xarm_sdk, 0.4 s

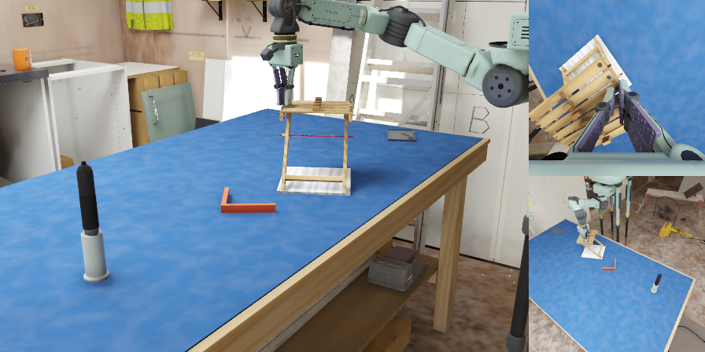R 748 245 227, -1 -1 -100, 99 -14 -1, 5. Base. Camera -122 1554 529, 56 -77 -32, -81 -58 -1
arm.set_servo_cartesian([747.6, 245.5, 227.1, -179.5, 0.5, 81.8])
arm.set_gripper_position(34)
base.move(0.0, 0.0, 0.0)

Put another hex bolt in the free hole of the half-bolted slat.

arm.set_servo_cartesian([744.1, 247.6, 225.1, -179.3, 0.7, 50.2])
arm.set_gripper_position(2)
base.move(0.1, 0.1, 0.0)
